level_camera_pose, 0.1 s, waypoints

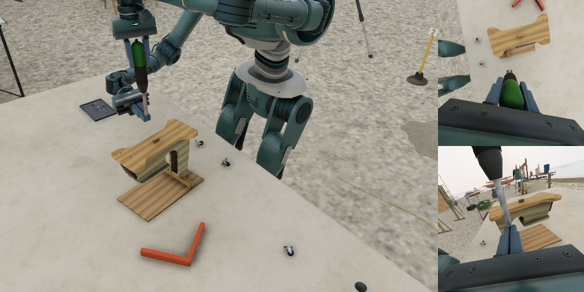R -228 625 995, 60 13 -79, -79 1 -61, 2. L -221 439 983, 6 99 -13, -92 0 -38, 34. Base. Camera 800, 0 60 80, 100 0 0
R443656499560513421421501439002 L445610496506599487408500462034 B500500500

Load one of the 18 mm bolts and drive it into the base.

R443655499560513421421501439000 L445609495505599487407500462000
